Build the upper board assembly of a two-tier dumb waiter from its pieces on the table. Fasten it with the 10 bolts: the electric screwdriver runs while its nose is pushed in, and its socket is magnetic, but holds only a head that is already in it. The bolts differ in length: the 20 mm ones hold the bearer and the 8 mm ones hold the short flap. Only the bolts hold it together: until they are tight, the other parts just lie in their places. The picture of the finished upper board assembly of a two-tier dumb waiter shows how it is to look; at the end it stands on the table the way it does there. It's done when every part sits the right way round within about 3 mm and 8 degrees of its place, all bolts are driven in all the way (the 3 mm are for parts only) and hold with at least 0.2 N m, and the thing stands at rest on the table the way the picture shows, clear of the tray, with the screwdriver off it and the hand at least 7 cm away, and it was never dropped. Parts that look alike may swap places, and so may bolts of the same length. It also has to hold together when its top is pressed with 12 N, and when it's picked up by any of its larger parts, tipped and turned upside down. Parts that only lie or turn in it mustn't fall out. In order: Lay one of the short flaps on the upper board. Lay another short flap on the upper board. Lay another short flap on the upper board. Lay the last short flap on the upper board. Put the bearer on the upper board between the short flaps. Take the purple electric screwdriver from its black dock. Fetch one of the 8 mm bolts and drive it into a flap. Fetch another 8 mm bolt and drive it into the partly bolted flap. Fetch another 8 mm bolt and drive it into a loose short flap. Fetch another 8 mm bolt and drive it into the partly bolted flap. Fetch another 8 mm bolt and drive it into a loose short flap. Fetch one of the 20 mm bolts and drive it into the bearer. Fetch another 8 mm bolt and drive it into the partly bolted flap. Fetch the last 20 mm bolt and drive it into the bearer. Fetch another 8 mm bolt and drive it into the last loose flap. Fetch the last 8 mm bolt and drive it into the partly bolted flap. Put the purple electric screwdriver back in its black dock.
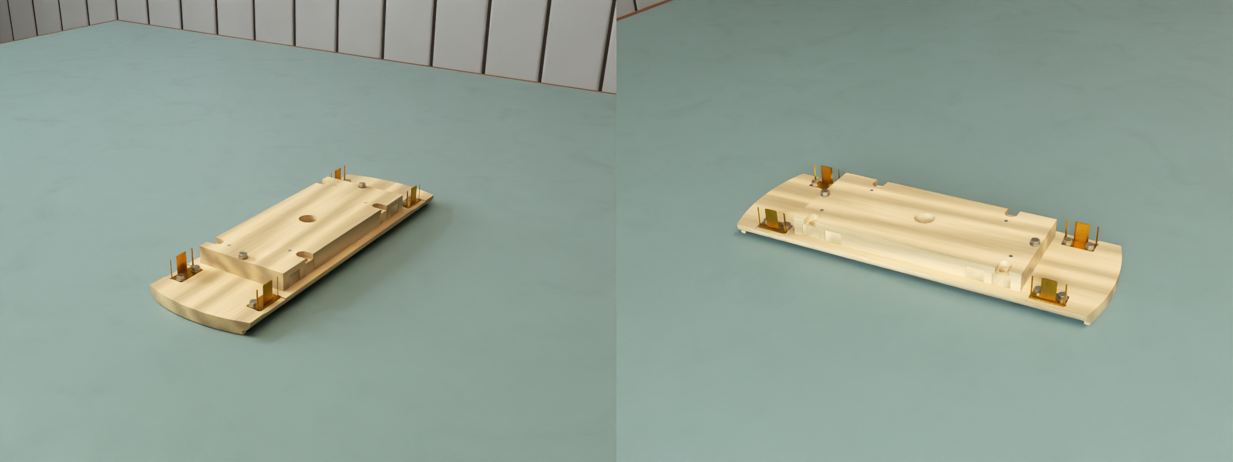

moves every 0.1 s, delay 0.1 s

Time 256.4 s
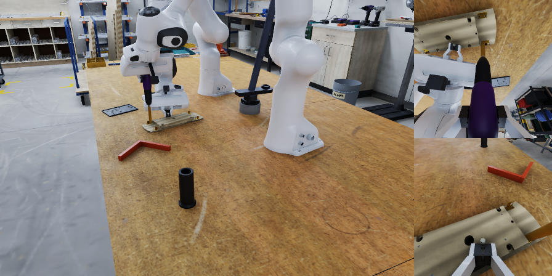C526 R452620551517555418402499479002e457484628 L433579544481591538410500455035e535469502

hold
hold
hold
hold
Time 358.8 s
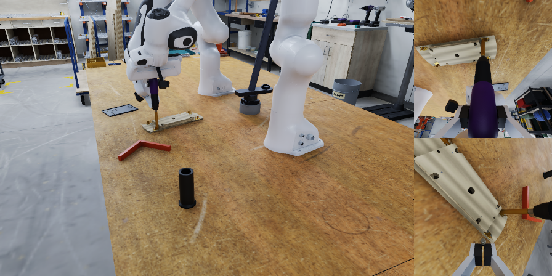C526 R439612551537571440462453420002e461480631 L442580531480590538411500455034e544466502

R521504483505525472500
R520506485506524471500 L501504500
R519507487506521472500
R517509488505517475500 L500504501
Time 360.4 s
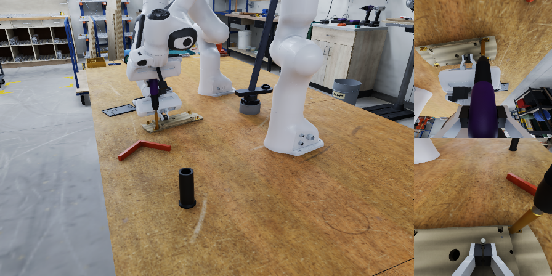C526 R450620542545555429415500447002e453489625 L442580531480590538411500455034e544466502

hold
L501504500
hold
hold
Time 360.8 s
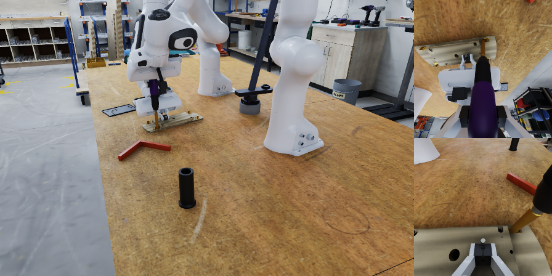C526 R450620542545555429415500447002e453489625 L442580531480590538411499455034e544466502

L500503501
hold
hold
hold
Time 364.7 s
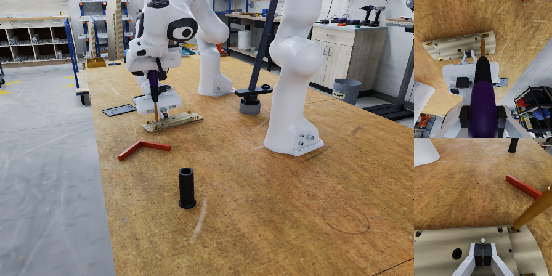C526 R451617544544554428415499448002e455487627 L442572532480590538411500455034e550464503

R495490520493503496500
R494490528491504495500 L500498502
R493489535489505493500 L500496506
R493489537487506493500 L501492515
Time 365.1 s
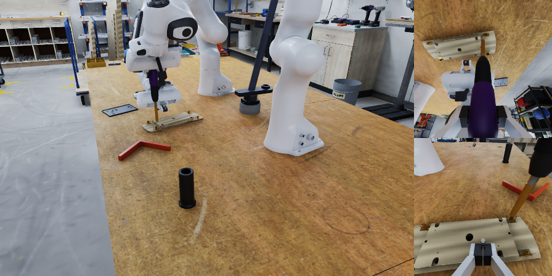C526 R448612555542542419411499454002e454483635 L442571533480590539411500455034e551464503

R493492534488505493500 L503487525
R494494526491503494500 L503482536
R496497517495501496500 L503479542501500501500
R499499508497501498500 L504478545
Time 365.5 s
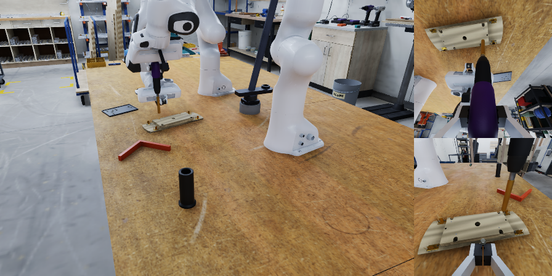C526 R446609567540527412409500459002e450483642 L444564547480590539411500455034e554464505

R500500503 L504479544
L503481540
L503485535501501500500
L502491526
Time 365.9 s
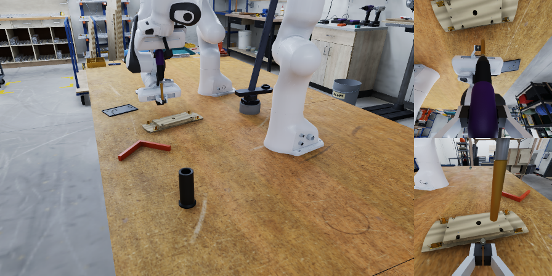C526 R446609567539526412409500459002e450483642 L446556564480590539411499455034e555464507

L501499516
L500503507
L500504502
L500503500
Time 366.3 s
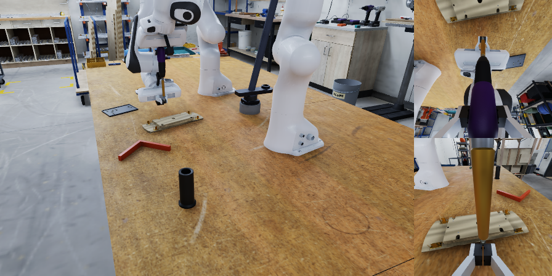C526 R446610567539526412409500459002e450483642 L446557569480589540410500456034e554464507

hold
R499499500
L500499499
hold
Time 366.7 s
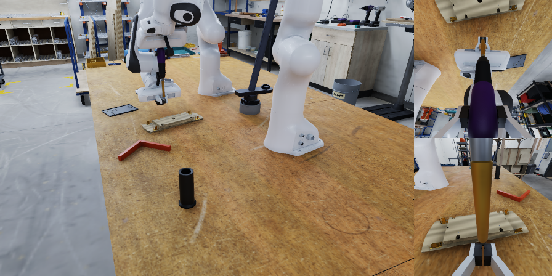C526 R446609567539526412409500459002e450483642 L446558569480589540410500456034e553464507

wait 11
L500500500
L500501501
L500502501
L500502500
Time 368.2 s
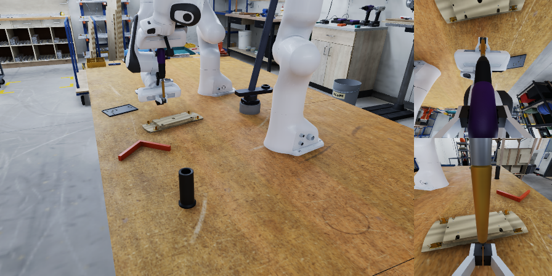C526 R446609567539526412409500459002e450483642 L446558569480590540410500456034e553464507

L500502500
L501502500
L501502501
L500501500
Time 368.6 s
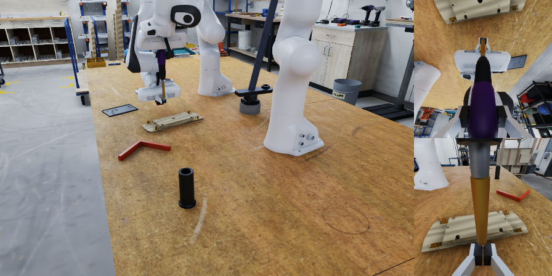C526 R446609567539526412409500459002e450483642 L446559569480589540410500456034e552465507

L500501499
hold
hold
hold
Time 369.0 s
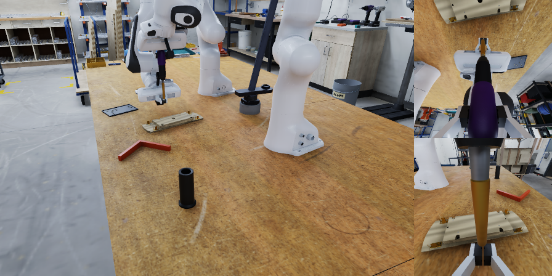C526 R446609567539526412409500459002e450483642 L446560569480589540410500456034e552465507

hold
L500500500
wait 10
L500499500
L500498499
L500497498
hold
hold
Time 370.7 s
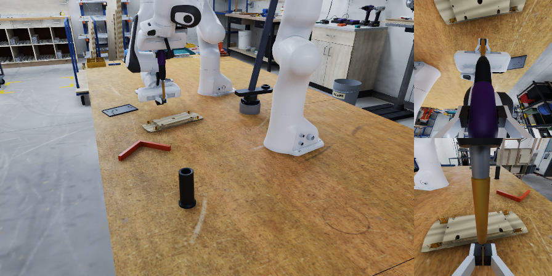C526 R446609567539526412409500459002e450483642 L446559568480590540410500456034e553464507

L500500499
L500501500
L500501500
L500501500
hold
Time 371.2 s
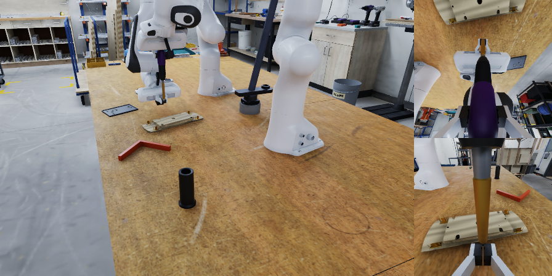C526 R446609567539526412409500459002e450483642 L446560568480590540410500456034e552464507

hold
hold
hold
hold
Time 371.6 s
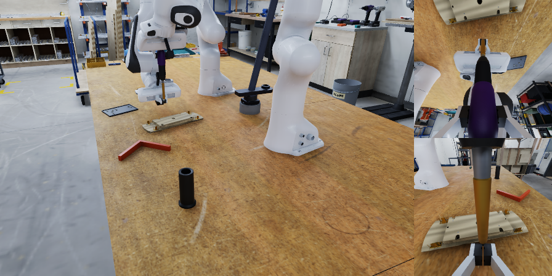C526 R446609567539526412409500459002e450483642 L446560568480589540410500456034e552464507

hold
hold
hold
hold
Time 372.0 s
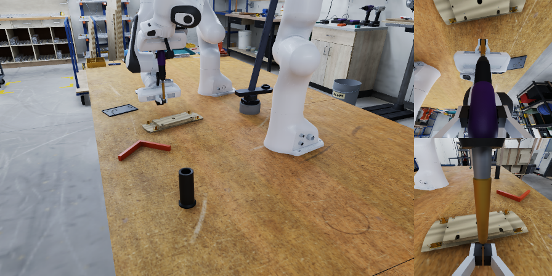C526 R446609567539526412409500459002e450483642 L446560568480589540410500456034e552464507

hold
hold
hold
hold
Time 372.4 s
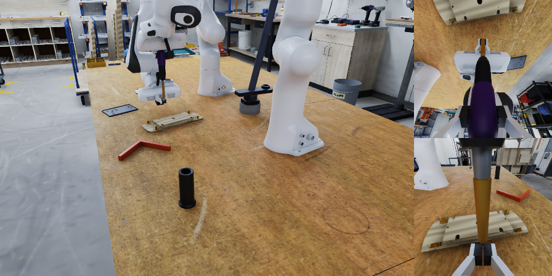C526 R446609567539526412409500459002e450483642 L446560568480589540410500456034e552464507

hold
L500499500
hold
L499497500
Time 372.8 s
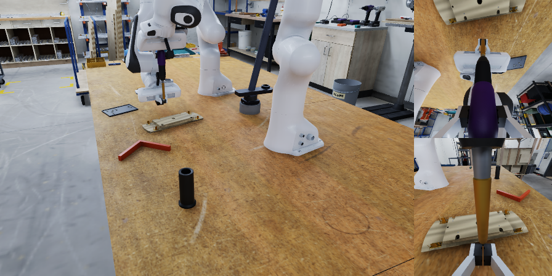C526 R446609567539526412409500459002e450483642 L446560568480589540410500456034e552464507

hold
L499498501
L500500501
hold
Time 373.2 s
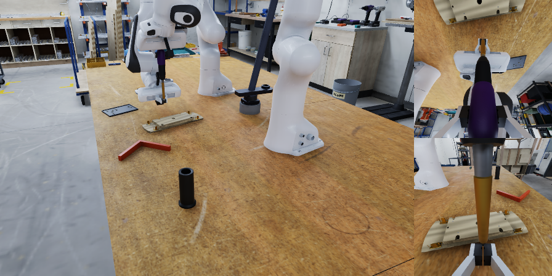C526 R446609567539526412409500459002e450483642 L446559568480590540410500456034e552464507

L500501500
hold
L501500499
L501500499
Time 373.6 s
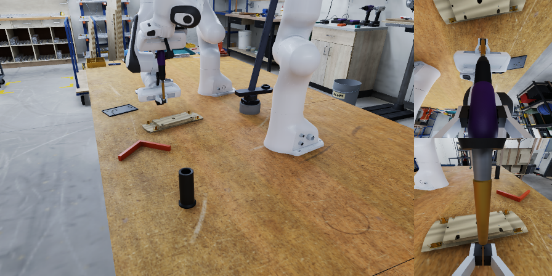C526 R446609567539526412409500459002e450483642 L446560568480589540410500456034e552465507

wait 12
L500500500
L500501500
L500502500
L500504501
L500506501
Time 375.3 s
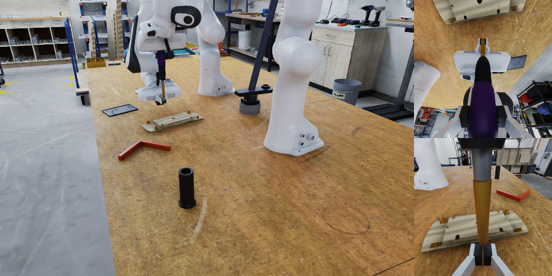C526 R446610567539526412409500459002e450483642 L446560568480589540410500456034e552465507

L500506501
L500506500
hold
R501498500
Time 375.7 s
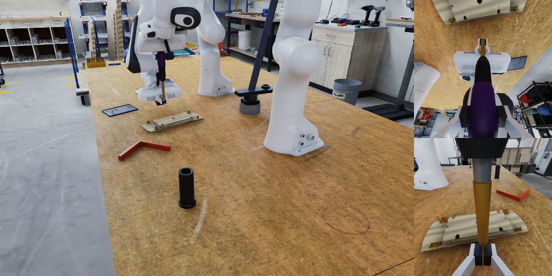C526 R446610567539527412409500459002e450483642 L446561569480590540410500455034e551465507

hold
hold
L500501501
L501500500
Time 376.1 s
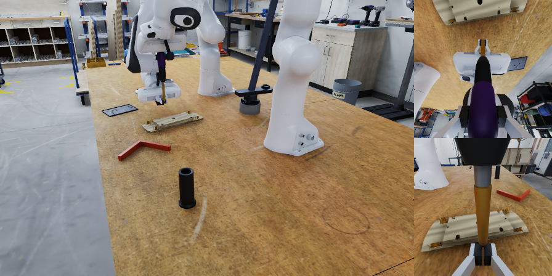C526 R446610567539526412409500459002e450483642 L446561568480590540410500456034e551465507

L501499500
L500499500
hold
hold
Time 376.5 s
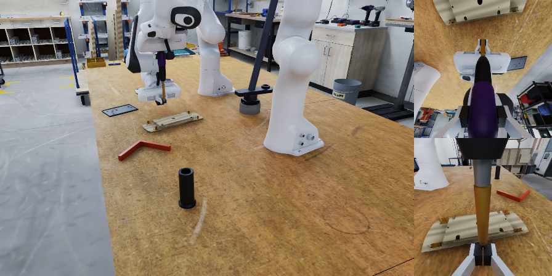C526 R446609567539526412409500459002e450483642 L446561568480590540410500456034e552465507

L500500500
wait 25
R500500500500500500514
R500500500500500500512
hold
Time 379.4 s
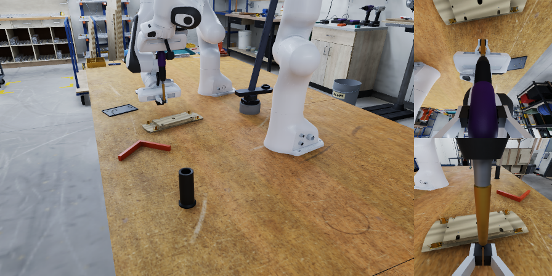C526 R446609567539526412409500459009e450483642 L446561568480590540410500456034e552465507

hold
hold
hold
hold
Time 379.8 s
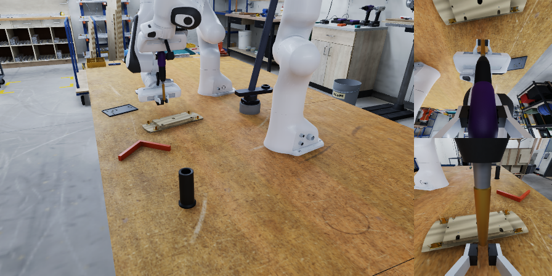C526 R446609567539526412409500459014e450483642 L446561568480590540410500456034e552465507

hold
R499500501 L500498500
R498500503
R496500507 L500497500
R494500512 L500497500
R492500515500499501500 L499497495
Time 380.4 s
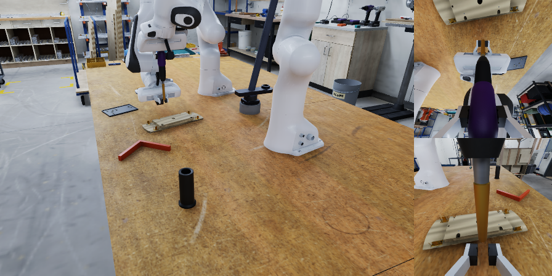C526 R445609570539526412409500459014e450483643 L446560568480589540410500456034e552465507

R490500516500499503500 L499500486
R489499514499497508500 L497504476
R487498510499495514500 L496508467
R484497504499493522497 L495511460
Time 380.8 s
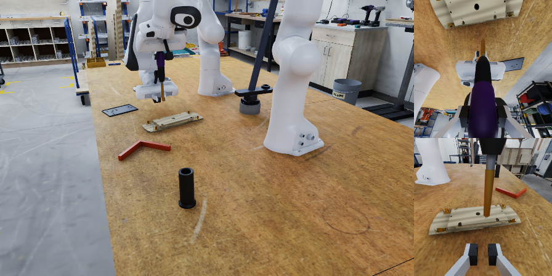C526 R441609576540529413410492456014e451481646 L445561561480589540410499456034e553464506

R482496500499490530507 L493512456500499500500
R481496499499487534500 L493514454
R480495499499485535500 L495516453
R480496500500483534500 L495515457
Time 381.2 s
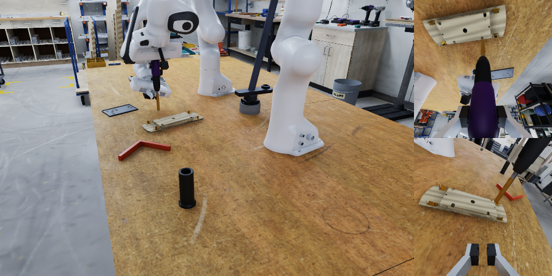C526 R433608577537545419432454443011e457477645 L442567542479589540410499455034e551464504

R480498499500481533500 L495513466
R480500500501480532500 L496510478
R480502500501479532500 L497507487
R480503500501478530500 L499503494
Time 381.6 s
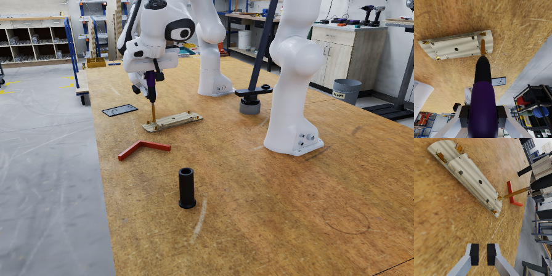C526 R424607577533562429481431430011e460475644 L440573529480589540411500455034e547465501

R480505500502478527500
R480507499502477526500 L500499500
R479507499503474526500
R480508499503472526500
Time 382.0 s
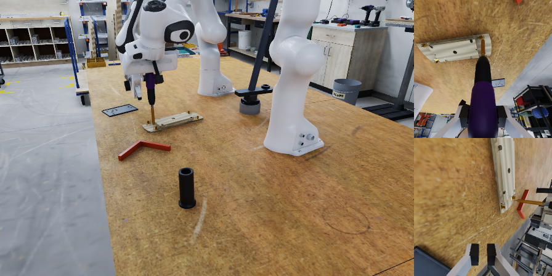C526 R415609577527576442535435432011e459477641 L440573528480590540411499455034e547465501

R479507498504471525500
R480508498505471523500
R480507499505470521500
R480508500505468520500
